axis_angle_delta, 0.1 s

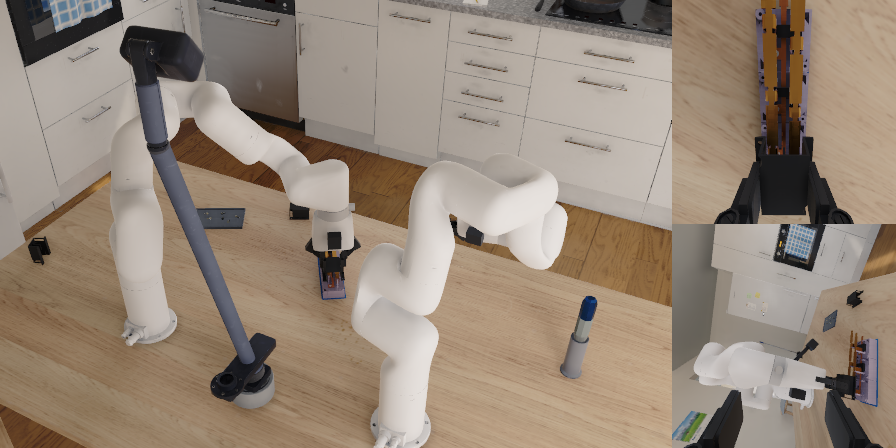R 470 -241 270, 0 100 0, 26 0 -97, 70. L 374 -9 99, 0 0 -100, 53 -85 0, 37. Camera -847 -647 1240, 71 37 -60, 46 -89 0

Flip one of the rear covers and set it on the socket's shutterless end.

right position: 0.0 0.0 0.0
left position: 0.1 0.1 -0.8; gripper: 2.8
